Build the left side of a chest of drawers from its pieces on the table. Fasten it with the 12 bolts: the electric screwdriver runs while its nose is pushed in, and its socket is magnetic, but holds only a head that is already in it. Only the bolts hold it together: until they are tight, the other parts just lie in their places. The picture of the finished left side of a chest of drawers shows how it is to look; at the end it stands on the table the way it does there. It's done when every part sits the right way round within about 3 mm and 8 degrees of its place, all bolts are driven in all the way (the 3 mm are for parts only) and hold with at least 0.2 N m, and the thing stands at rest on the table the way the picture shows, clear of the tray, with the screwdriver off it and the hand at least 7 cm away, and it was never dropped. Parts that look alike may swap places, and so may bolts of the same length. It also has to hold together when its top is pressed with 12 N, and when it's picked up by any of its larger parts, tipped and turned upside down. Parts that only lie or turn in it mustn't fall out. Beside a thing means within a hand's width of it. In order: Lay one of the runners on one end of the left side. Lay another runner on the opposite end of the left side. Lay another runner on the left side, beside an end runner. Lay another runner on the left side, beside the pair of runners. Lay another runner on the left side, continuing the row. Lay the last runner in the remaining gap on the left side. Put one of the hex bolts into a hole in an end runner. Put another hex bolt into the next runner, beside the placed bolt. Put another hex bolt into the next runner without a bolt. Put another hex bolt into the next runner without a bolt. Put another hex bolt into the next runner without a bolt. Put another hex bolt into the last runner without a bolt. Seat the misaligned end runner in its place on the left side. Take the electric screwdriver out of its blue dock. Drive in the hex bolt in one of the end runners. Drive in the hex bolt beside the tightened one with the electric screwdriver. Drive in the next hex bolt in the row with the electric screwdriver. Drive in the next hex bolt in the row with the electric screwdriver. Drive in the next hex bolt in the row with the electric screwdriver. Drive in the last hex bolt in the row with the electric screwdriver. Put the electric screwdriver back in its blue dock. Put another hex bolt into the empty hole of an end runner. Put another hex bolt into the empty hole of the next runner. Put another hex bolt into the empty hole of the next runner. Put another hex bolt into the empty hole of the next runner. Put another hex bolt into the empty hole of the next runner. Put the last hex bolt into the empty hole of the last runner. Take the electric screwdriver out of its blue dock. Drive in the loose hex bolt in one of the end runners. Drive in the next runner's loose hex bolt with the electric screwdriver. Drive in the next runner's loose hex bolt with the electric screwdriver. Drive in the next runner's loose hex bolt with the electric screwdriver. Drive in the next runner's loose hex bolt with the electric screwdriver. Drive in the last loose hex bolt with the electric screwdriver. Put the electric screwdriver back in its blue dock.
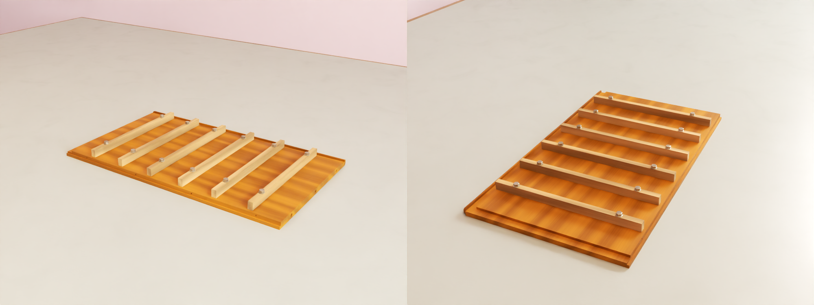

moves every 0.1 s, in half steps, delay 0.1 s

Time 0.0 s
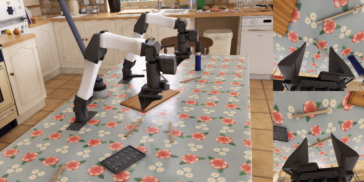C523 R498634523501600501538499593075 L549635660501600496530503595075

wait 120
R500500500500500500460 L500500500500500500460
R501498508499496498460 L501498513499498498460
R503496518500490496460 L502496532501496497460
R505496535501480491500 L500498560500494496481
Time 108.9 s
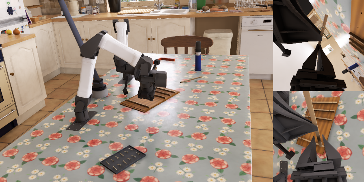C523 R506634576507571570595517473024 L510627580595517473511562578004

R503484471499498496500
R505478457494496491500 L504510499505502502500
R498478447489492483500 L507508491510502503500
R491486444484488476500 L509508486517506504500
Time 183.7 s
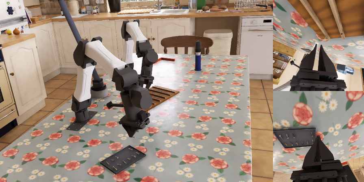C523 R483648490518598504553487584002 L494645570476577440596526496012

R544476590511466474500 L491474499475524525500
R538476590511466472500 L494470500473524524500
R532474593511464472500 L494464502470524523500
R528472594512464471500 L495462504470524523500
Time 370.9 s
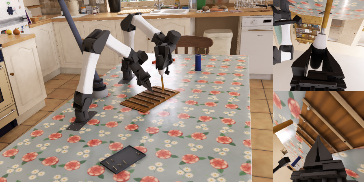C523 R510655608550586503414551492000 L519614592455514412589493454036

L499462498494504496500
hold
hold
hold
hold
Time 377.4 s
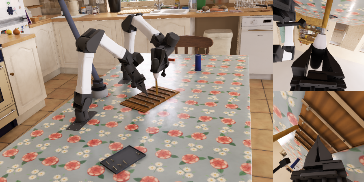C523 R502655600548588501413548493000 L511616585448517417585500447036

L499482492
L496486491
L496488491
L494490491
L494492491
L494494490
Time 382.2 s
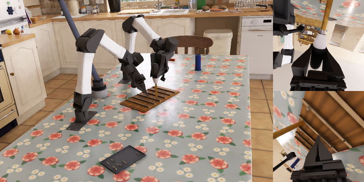C523 R502655600548588501413548493000 L511622584448517416585500447036

hold
hold
hold
L491624538
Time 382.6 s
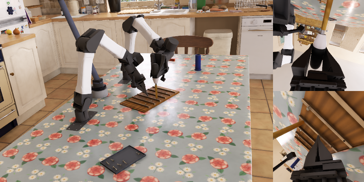C523 R502655600548587501413548493000 L511622584448517416585500447036

L491626538
hold
hold
hold
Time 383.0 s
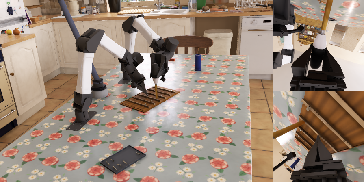C523 R502655600548587501413548493000 L511623584448517416585500447036

hold
hold
hold
hold
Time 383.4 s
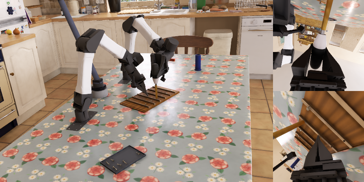C523 R502655600548587501413548493000 L511623584448517416585500447036

hold
hold
L491624538
hold
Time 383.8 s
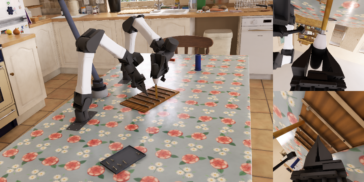C523 R502655600548587501413548493000 L511623584448517416585501447036

L491624538
L491624536
hold
hold
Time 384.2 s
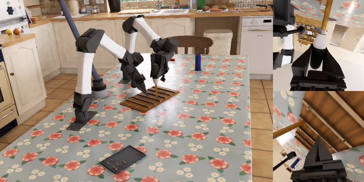C523 R502655600548587501413548493000 L511623584448517416585501447036

hold
hold
L491624538
hold
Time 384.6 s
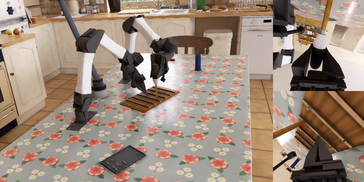C523 R502655600548587501413548493000 L511623584448517416585501447036

hold
L491624538
hold
L491624538
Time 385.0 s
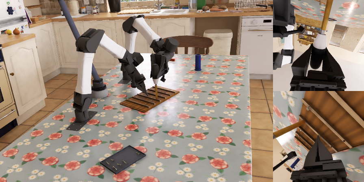C523 R502655600548587501413548493000 L511623584448517416585501447036

hold
L491624538
hold
L491624538
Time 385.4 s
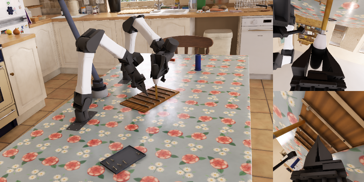C523 R502655600548587501413548493000 L511623584448517416585501447036

hold
hold
hold
hold
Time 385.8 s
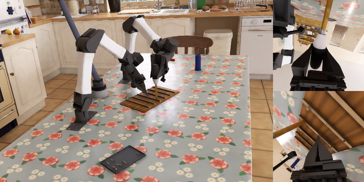C523 R502655600548587501413548493000 L511623584448517416585501447036

hold
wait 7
L495608530539486521500
L497580520528490517500
L501556514520494512500
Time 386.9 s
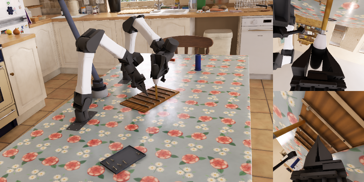C523 R502655600548587501413548493000 L511623584448517416585501447036

L503534512513496506500
L504512505507498502500
L504488500499498496500
L505464496490502491500
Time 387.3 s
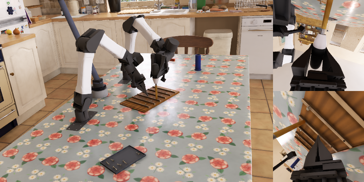C523 R502655600548587501413548493000 L511622584447516417584501446036

L503436492482506486500
L501414491474508482500
L501398491470510478500
L501388491468510478500
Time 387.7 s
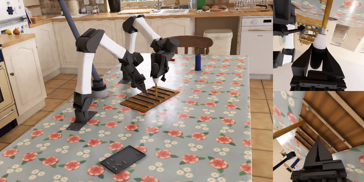C523 R502655600548587501413548493000 L511622584447516417584500446036

L501384491
L501388491470508479500
L500414496479506485500
L498446501489504494500
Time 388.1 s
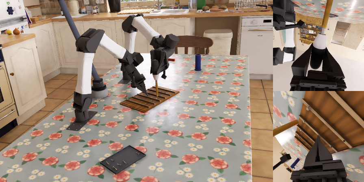C523 R502655600548587501413548493000 L511614583447514416584493446036

L494462502495504498500
L499462503494502496500
L502458499
hold
